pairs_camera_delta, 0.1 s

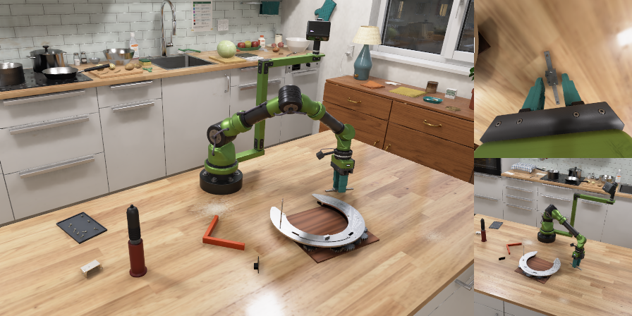R 402 114 1523, -1 95 33, -20 -32 93, 36. Camera 747, 3 -91 -42

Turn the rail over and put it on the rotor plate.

position x=+0 y=-1 z=+0 rotation rx=-0.5 ry=+0.0 rz=+0.0 grip=-36
